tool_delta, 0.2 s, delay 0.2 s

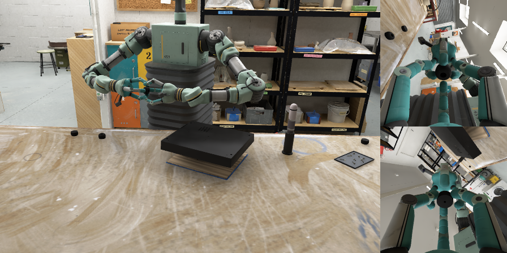R -206 400 1429, 92 1 -39, 38 17 91, 28, tips 0 -20 146, 21 12 146, -20 11 146. L -192 400 1426, -92 0 38, -13 -94 -31, 52, tips 0 34 147, 29 -17 147, -29 -17 147. Base. Camera 641, 0 38 93, 100 -1 0

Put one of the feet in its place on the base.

R500500500500500500485t501512495i481490490m519491490 L500500500500500500489t500494500i495503500m504503500 B500500500
